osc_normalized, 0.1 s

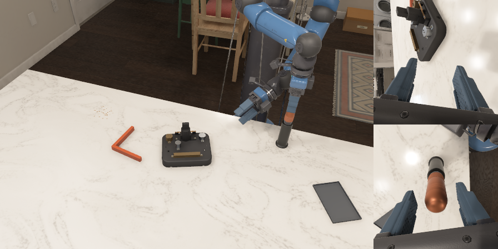R 435 220 963, 1 0 -100, -100 -10 -1, 60. L 448 50 851, 71 -52 -47, -41 24 -88, 55. Base. Camera 1392 254 1674, -67 -31 -68, -42 91 0

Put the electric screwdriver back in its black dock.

[-0.007, 0.000, 0.075, 0.000, 0.000, 0.000, -0.27, 0.000, 0.000, 0.000, 0.000, 0.000, 0.000, -0.28, 0.000, 0.000, 0.000]
